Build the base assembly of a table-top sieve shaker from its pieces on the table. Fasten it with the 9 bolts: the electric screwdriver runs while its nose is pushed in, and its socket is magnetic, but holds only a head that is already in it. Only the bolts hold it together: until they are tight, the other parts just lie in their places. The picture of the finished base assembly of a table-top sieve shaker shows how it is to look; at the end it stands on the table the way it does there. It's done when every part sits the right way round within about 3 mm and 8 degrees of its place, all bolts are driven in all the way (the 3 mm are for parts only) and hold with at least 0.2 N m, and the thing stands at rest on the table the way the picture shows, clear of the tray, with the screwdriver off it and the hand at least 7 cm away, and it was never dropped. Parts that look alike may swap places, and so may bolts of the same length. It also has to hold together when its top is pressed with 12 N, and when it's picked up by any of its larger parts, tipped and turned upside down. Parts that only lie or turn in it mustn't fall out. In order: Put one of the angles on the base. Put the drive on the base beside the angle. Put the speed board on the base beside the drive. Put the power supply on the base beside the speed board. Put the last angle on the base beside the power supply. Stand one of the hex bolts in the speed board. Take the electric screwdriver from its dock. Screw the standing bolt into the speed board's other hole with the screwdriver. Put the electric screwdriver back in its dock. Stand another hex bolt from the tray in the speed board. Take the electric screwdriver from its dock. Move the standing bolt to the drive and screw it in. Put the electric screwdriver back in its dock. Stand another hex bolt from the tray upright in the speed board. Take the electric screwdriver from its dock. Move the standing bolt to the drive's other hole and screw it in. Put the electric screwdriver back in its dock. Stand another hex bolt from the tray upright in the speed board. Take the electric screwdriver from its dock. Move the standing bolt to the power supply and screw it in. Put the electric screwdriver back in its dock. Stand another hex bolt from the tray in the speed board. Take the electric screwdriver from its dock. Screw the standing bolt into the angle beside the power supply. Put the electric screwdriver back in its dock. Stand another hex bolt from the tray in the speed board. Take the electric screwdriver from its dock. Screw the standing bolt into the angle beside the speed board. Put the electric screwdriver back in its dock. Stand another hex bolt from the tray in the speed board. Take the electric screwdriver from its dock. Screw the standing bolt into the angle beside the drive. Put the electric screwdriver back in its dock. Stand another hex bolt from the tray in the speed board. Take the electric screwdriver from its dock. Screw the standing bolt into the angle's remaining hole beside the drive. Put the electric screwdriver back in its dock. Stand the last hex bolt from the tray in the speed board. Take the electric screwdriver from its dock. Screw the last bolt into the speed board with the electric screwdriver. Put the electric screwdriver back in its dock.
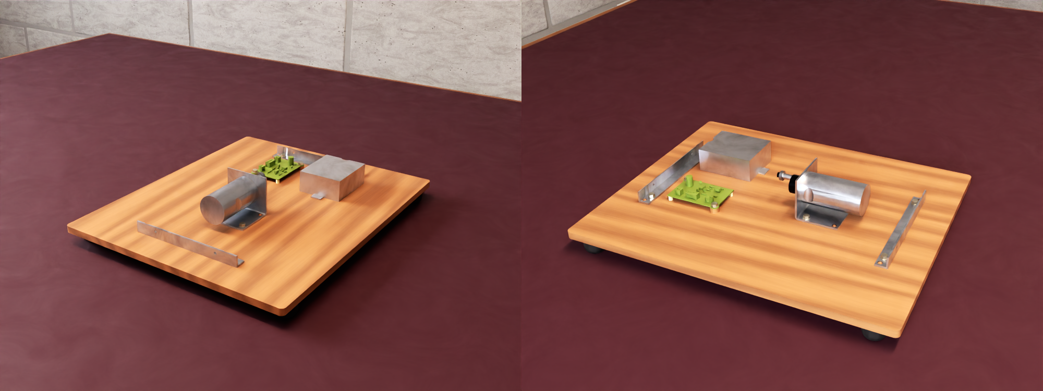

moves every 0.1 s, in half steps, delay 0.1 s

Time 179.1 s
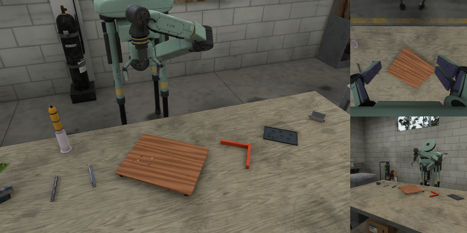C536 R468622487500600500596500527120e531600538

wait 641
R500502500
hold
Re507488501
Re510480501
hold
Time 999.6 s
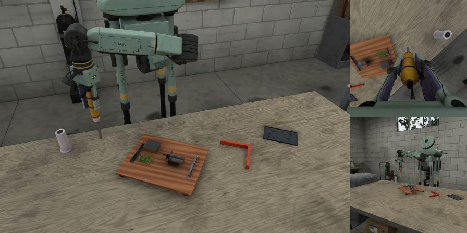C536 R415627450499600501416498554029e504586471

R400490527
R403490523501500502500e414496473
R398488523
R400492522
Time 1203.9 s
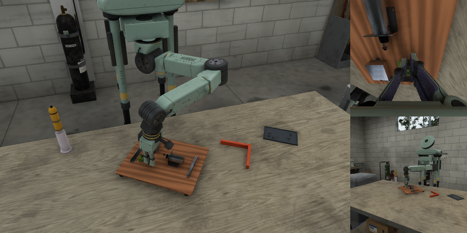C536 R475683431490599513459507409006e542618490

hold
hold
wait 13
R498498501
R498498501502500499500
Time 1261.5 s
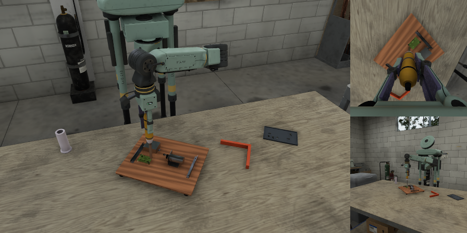C536 R475643434500600499465500594029e540603493

R499498498500518500500
hold
hold
hold
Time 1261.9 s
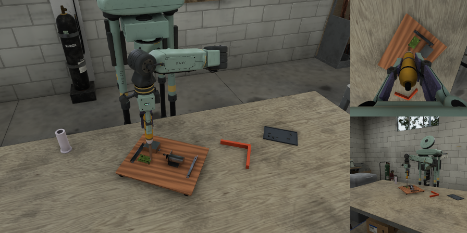C536 R475643433500600499476501597029e540604493

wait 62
R493502499499500498500
R486504496
R485504494
R488504495
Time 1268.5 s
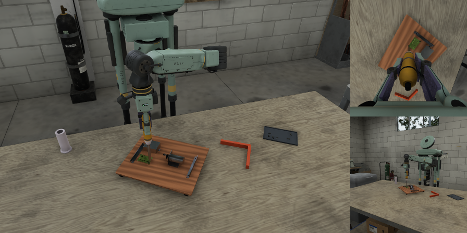C536 R473644433501600499476501597029e539603491

R494506497
R496506498
hold
hold
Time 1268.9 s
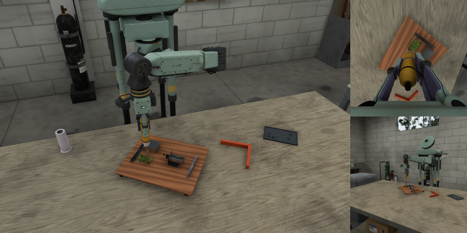C536 R472645432501600499476501597029e538604490

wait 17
R502498499501500502500
hold
hold
hold
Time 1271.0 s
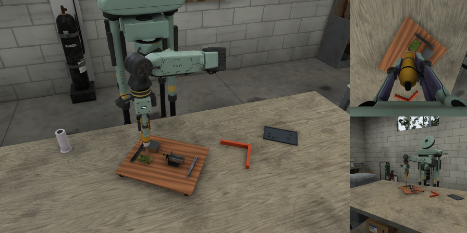C536 R472645432500600499476501597029e539604490

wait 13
R500500500
R498500501499500498500
R498500501
hold
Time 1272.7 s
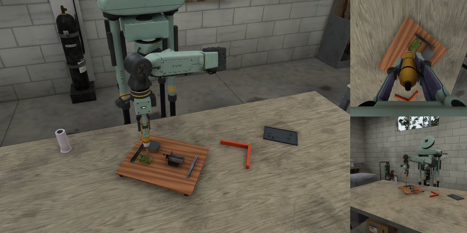C536 R472646432501600499476501597029e538604490

hold
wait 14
R501498502498500501500
R501496502
hold
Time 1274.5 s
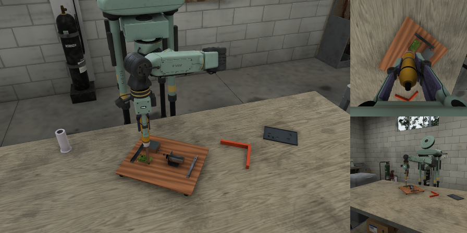C536 R472646432500600498475502597029e539604491

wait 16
R501498502
hold
hold
hold
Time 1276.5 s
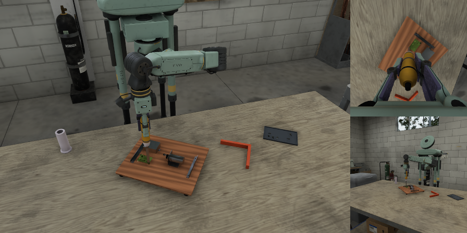C536 R472646432500600498476502597029e539604491

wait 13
R500500500
R499502498
R499502498
R499502498
R500502500
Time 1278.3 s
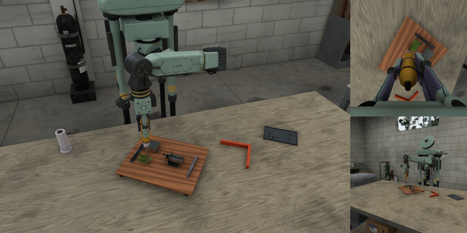C536 R472646432500600499476501597029e539604491

hold
hold
hold
R500500500
R501500502
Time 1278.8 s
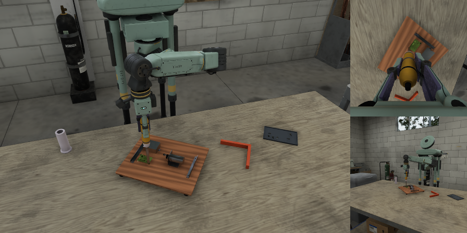C536 R472647432500600499476501597029e539604491

hold
R502500503
R501500502
R500500500
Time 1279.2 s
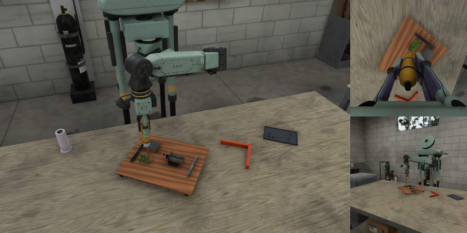C536 R472647433500600498475502597029e539605491

R499500498
hold
hold
hold
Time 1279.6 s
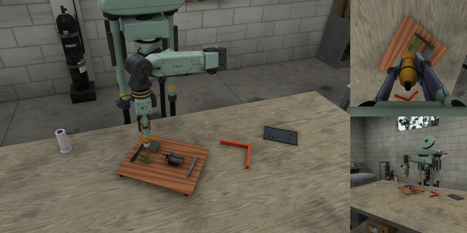C536 R472647433500600499476501597029e539605491

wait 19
R500498500
R500496500
R500490500
R500482500
R504472502498506501500
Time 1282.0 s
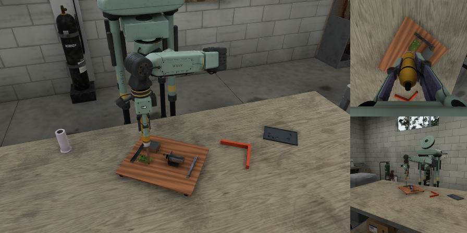C536 R472645433500600498476502597029e539604491

R512462505500514500500e501476513
R527454508500522500500e504458528
R542454513500534500500e512468537
R558464518500546500500
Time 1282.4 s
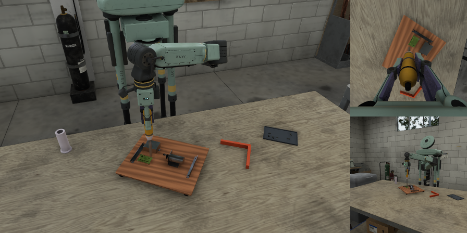C536 R479635435499600498498502600029e541598496

R580478519502554499500e530492557
R587492520502552499500e531494563
R584504522502548499500e528498562
R572518517499540498500e523500553
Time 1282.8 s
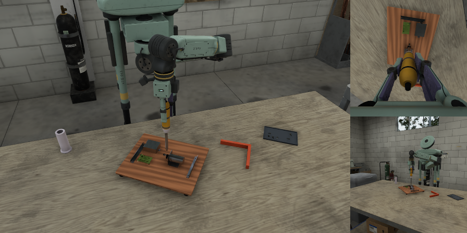C536 R495634438499600499531501595029e547598509

R556528510499528498500
R536534507502516499500
R519538505
R508532502
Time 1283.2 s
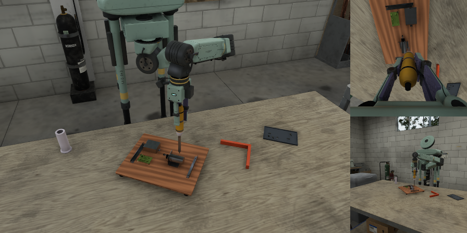C536 R504641440499600499544501590029e551602515

R502520499
R499512498
hold
hold
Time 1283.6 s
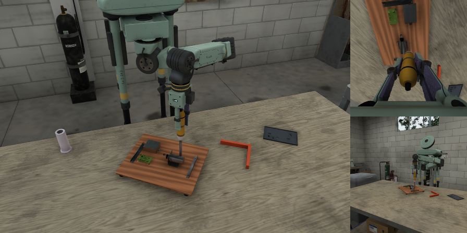C536 R504645440499600499544501590029e552603515

hold
hold
hold
hold
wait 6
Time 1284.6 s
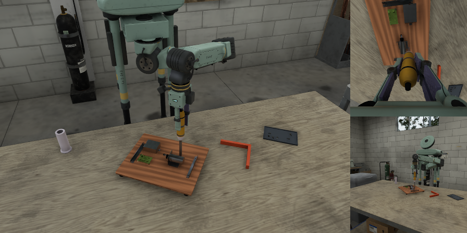C536 R504645440499600499544501590029e552603515

hold
hold
hold
hold
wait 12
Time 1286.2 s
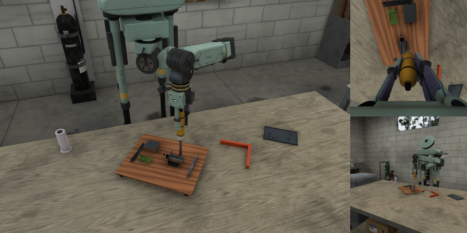C536 R504645440499600499543501590029e552603515

hold
hold
hold
hold
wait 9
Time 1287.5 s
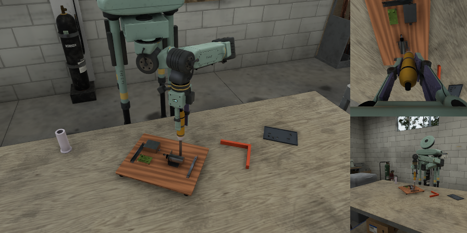C536 R504645440499600499544501590029e552603515

hold
hold
hold
hold
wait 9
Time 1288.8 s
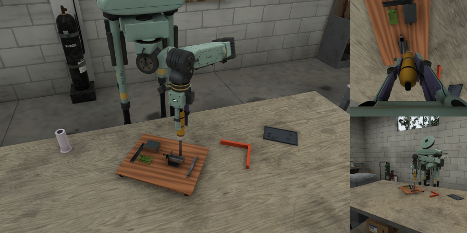C536 R504645440499600499543501590029e552603515

hold
hold
hold
hold
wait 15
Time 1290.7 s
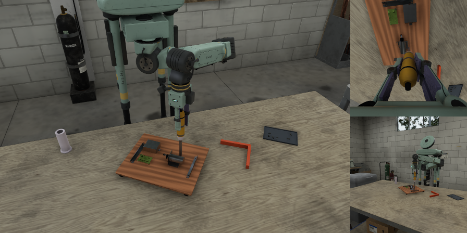C536 R504645440499600499544501590029e552603515

hold
hold
hold
hold
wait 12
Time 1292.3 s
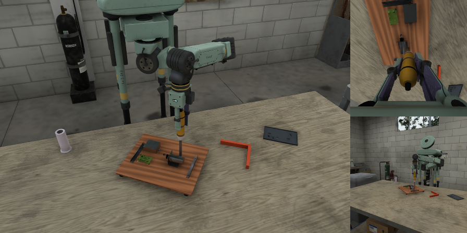C536 R504645440499600499543501590029e552603515

hold
hold
hold
hold
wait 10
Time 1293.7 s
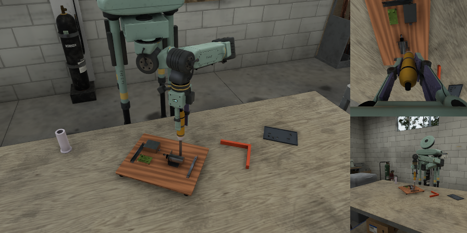C536 R504645440499600499543501590029e552603515

hold
hold
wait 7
R498500492
R496504484
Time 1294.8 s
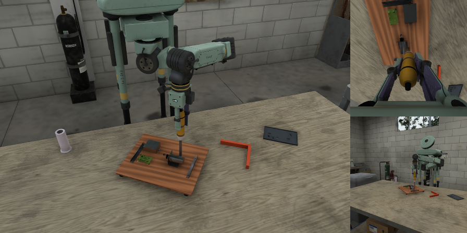C536 R504645439499600499544501590029e551603514

R497504486
R498502492
R496502498
R497502499
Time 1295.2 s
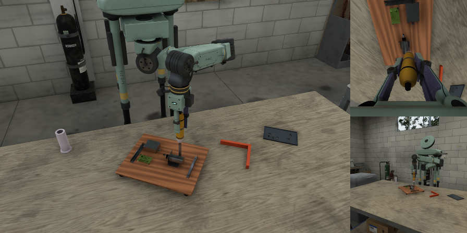C536 R503646437499600500543500590029e551604512

hold
R500498500498500501500
hold
hold
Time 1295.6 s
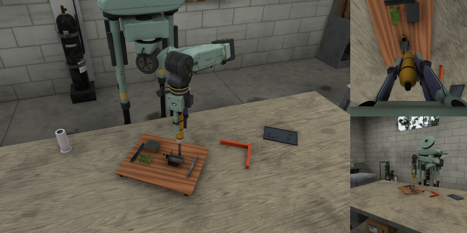C536 R503646437500600500544500590029e551604512

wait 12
R500500500
R500502500
R500504500
R500504500
